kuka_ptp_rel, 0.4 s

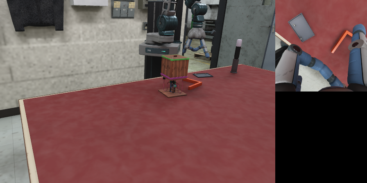R joints -40 -10 1 133 0 46 96, 360 319 926, 0 1 -100, 70 -71 0, 0, tips 0 -6 126, 109 0 150, 0 7 126, -97 0 156. Torso joints 586. Base. Camera 1744 328 1169, -90 -25 -36, -27 96 2

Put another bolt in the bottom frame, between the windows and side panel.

PTP_REL {A1 10.34, A2 -1.57, A3 1.08, A4 -8.90, A5 -0.25, A6 7.87, A7 -25.36}
